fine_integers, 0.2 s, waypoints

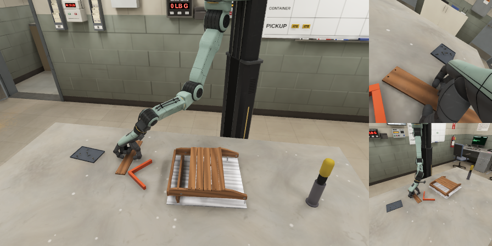R 687 276 -2, 4 14 -99, 87 -49 -4, 29, tips 21 23 129, 22 90 130, 8 52 90, -14 48 80. Base. Camera 716 1216 768, -29 -80 -53, -94 34 -1
68736,27568,-154,-26222,-15260,-1582,2944,2123,2252,12856,2191,8998,13006,826,5216,8964,-1361,4832,7976,0,0,0

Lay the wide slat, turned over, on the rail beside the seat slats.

68687,27548,-262,-26214,-15255,-1550,2571,2222,2602,12856,2193,8655,13006,827,5217,8975,-1362,4832,7987,0,-1,-1
